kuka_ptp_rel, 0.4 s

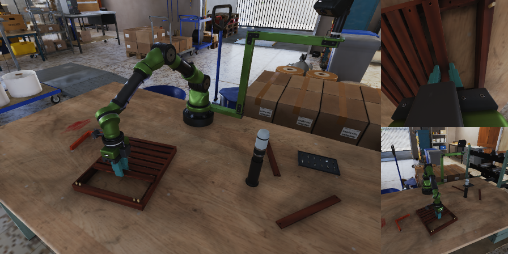R joints 5 49 2 73 -19 69 -126, 527 -31 44, -1 2 -100, 97 23 0, 24. Camera 871 459 586, -72 -42 -54, -51 86 1

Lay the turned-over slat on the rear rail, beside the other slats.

PTP_REL {A1 -0.66, A2 -0.23, A3 -0.51, A4 0.80, A5 -0.46, A6 -1.14, A7 1.13}
GRIP(21.2)
